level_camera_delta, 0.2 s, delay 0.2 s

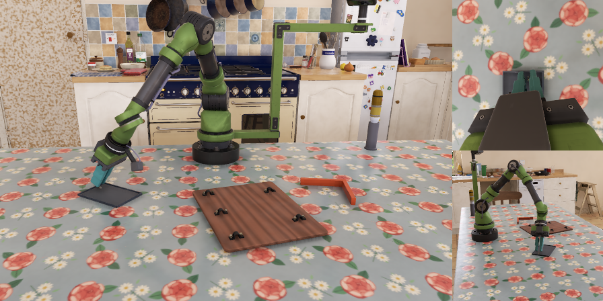R -358 402 970, -50 84 19, 35 0 94, 12. Camera 433, 0 31 95, 100 -1 0

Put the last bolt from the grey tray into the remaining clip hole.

R503505498510500528500
